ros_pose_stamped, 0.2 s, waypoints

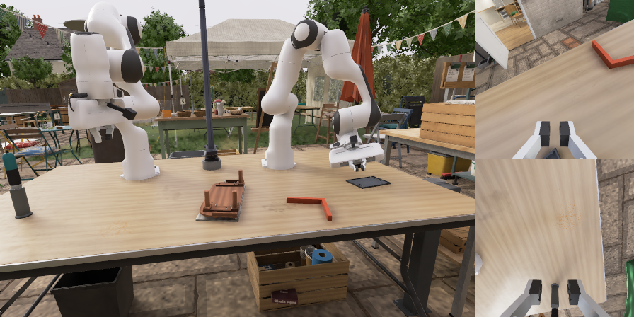R 520 -329 271, 0 0 -100, 96 -28 0, 30. L 452 555 91, 85 -23 -48, -38 -89 -25, 11. Camera 1301 -38 380, -96 13 -25, 14 99 -3
right_pose: {position: {x: 0.5199, y: -0.3294, z: 0.2706}, orientation: {x: -0.800, y: -0.600, z: 0.000, w: 0.001}}
right_gripper: {position: 0.0303}
left_pose: {position: {x: 0.4523, y: 0.5553, z: 0.0911}, orientation: {x: -0.828, y: 0.233, z: -0.510, w: 0.006}}
left_gripper: {position: 0.0111}

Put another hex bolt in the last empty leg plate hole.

right_pose: {position: {x: 0.5198, y: -0.3295, z: 0.2706}, orientation: {x: -0.800, y: -0.600, z: 0.000, w: 0.001}}
left_pose: {position: {x: 0.4289, y: 0.5699, z: 0.0827}, orientation: {x: -0.875, y: 0.106, z: -0.473, w: -0.014}}
